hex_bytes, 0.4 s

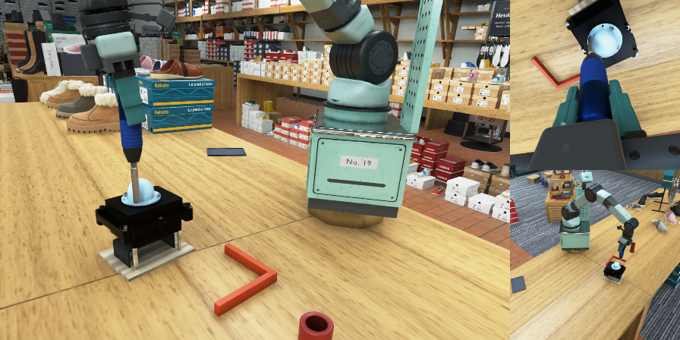R -196 107 579, 17 98 10, -49 0 87, 34. Camera 389, 1 32 95, 100 -4 0

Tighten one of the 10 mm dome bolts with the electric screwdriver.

7FE80280A800800800BF0
